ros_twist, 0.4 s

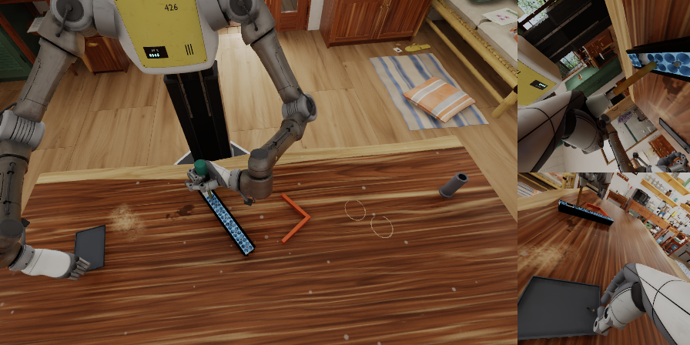R 668 -344 34, -10 -6 -99, 27 96 -8, 0, tips 18 39 122, 19 62 123, 7 47 80, -11 43 71. L 510 7 176, 34 -94 -4, 94 34 3, 0, tips 22 -64 116, 22 -41 72, 6 -40 72, -10 -37 66. Base. Camera 954 203 869, -56 4 -83, 11 99 -2

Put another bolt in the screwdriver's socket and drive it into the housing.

right_twist: {linear: {x: 0.000, y: 0.000, z: 0.000}, angular: {x: 0.00, y: 0.00, z: 0.00}}
right_gripper: {position: 0.000}
right_thumb: {thumb_x: 0.000, thumb_y: 0.000, thumb_z: 0.000}
right_index: {index_x: 0.000, index_y: 0.000, index_z: 0.000}
right_middle: {middle_x: 0.000, middle_y: 0.000, middle_z: 0.000}
right_ring: {ring_x: 0.000, ring_y: 0.000, ring_z: 0.000}
left_twist: {linear: {x: 0.001, y: 0.002, z: -0.011}, angular: {x: 0.00, y: 0.00, z: 0.00}}
left_gripper: {position: 0.000}
left_thumb: {thumb_x: 0.000, thumb_y: 0.000, thumb_z: 0.000}
left_index: {index_x: 0.000, index_y: 0.000, index_z: 0.000}
left_middle: {middle_x: 0.000, middle_y: 0.000, middle_z: 0.000}
left_ring: {ring_x: 0.000, ring_y: 0.000, ring_z: 0.000}
cmd_vel: {linear: {x: 0.000, y: 0.000}, angular: {z: 0.000}}
